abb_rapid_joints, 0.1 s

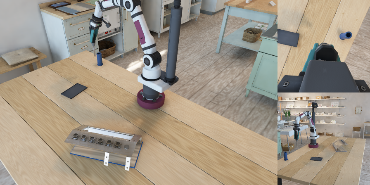R joints 91 23 85 -8 62 -40, 23 -499 270, 12 -33 -94, -95 -31 -2, 28. Camera 838 678 850, -59 -55 -59, -68 73 0
MoveAbsJ [90.8,22.5,85.4,-8.3,62.4,-39.6], vmax, fine, tool0;
g_MoveTo 27.9;

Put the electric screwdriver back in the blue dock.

MoveAbsJ [95.1,30.1,74.2,-10.6,66.2,-39.2], vmax, fine, tool0;
g_MoveTo 0.0;
